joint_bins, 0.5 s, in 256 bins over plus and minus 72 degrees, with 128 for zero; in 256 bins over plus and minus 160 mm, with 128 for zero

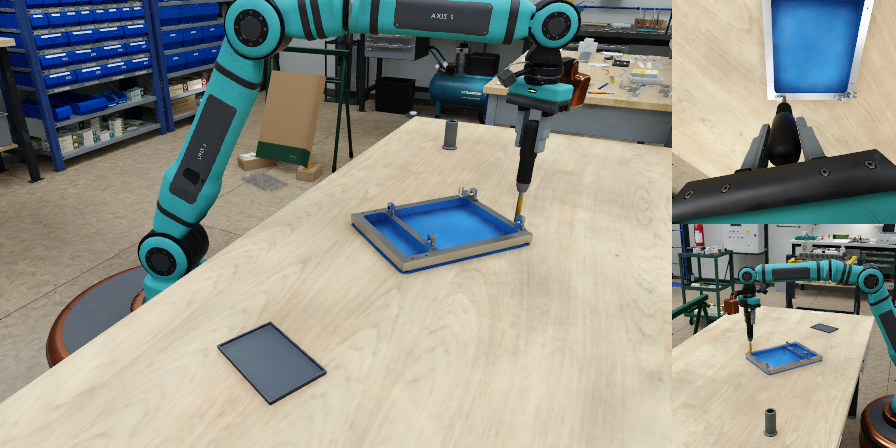R joints -9 21 72 0 87 -47, 863 121 208, 0 -1 -100, -82 57 0, 35. Base. Camera 826 -944 518, -30 85 -44, 94 33 0

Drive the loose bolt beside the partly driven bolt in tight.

128 129 121 128 134 128 0 128 128 128
